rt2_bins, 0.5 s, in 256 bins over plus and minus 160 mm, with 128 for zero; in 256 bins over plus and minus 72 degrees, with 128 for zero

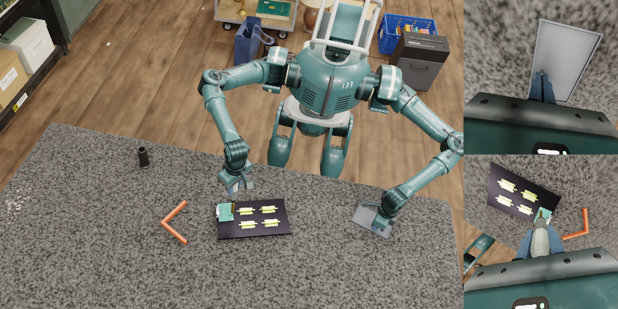R 552 -260 244, 0 0 -100, 83 -56 -1, 27. L 441 293 15, 0 0 -100, -93 36 0, 2. Base. Camera 1270 -137 1359, -61 -12 -79, -23 97 3

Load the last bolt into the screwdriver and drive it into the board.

0 128 128 128 128 128 128 255 128 119 149 123 129 129 248 128 128 128
